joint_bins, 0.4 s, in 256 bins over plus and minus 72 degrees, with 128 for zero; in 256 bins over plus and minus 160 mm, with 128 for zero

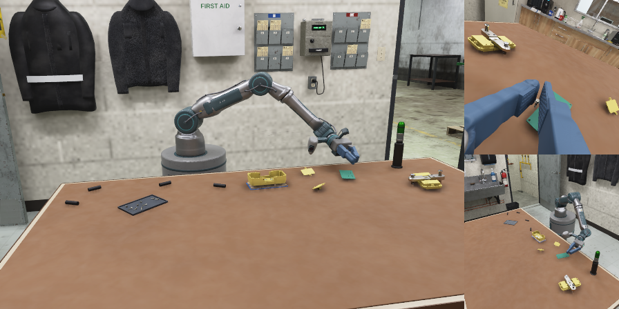R joints -101 58 75 -98 56 -53, 87 812 63, 72 63 -30, 67 -74 7, 6. Torso joints 17. Base. Camera 1705 893 550, -89 -35 -28, -36 93 -2

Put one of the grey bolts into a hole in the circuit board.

127 129 128 128 129 129 1 128 128 128 128
